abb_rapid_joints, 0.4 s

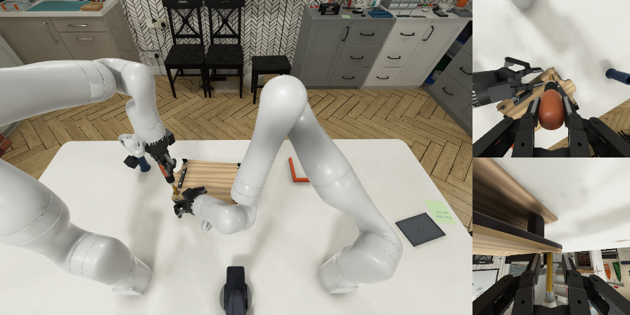R joints 46 51 -42 126 -43 -62 -142, 303 193 873, 52 62 -59, -77 64 0, 34. L joints 13 2 -8 113 1 65 -160, 337 227 1026, 0 1 -100, 66 75 0, 34. Camera -84 -1 1581, 63 -1 -77, -1 -100 0
T_ROB_R: MoveAbsJ [46.3,50.8,-42.0,126.0,-43.2,-62.5,-142.1], vmax, fine, tool0;
T_ROB_R: g_MoveTo 34.4;
T_ROB_L: MoveAbsJ [12.8,1.8,-7.9,113.1,0.6,65.4,-159.5], vmax, fine, tool0;
T_ROB_L: g_MoveTo 34.4;

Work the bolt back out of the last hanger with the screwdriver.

T_ROB_L: MoveAbsJ [12.7,2.0,-7.8,112.8,0.4,65.6,-159.4], vmax, fine, tool0;
T_ROB_L: g_MoveTo 24.6;
